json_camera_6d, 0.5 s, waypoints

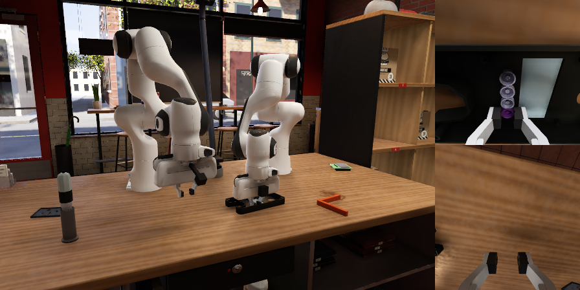R -96 145 908, -1 98 19, -85 9 -52, 26. L 151 228 1143, 0 98 18, 87 -9 48, 15. Camera 451, 0 -98 -18
{"right": {"position": [-0.096, 0.145, 0.908], "rotation": [0.532, 0.162, -0.831, -0.847, 0.094, -0.523], "gripper": 0.026}, "left": {"position": [0.151, 0.228, 1.143], "rotation": [-0.491, -0.162, 0.856, 0.871, -0.086, 0.484], "gripper": 0.015}}

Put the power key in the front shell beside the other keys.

{"right": {"position": [-0.096, 0.145, 0.908], "rotation": [0.532, 0.163, -0.831, -0.847, 0.094, -0.523], "gripper": 0.026}, "left": {"position": [0.151, 0.221, 1.142], "rotation": [-0.492, -0.161, 0.856, 0.871, -0.087, 0.484], "gripper": 0.030}}
